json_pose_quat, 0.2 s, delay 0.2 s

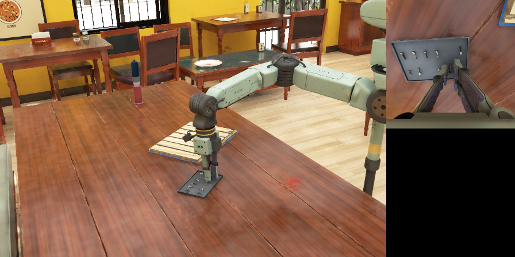R 736 -233 21, -3 4 -100, -81 -59 0, 11. Base. Camera 1226 836 690, -35 -85 -39, -92 40 -5
{"arm": {"position": [0.736, -0.233, 0.021], "rotation": [0.010, -0.891, 0.453, 0.022], "gripper": 0.011}, "base": [0.000, 0.000, 0.000]}

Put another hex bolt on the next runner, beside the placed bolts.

{"arm": {"position": [0.736, -0.232, 0.018], "rotation": [0.013, -0.891, 0.453, 0.020], "gripper": 0.000}}
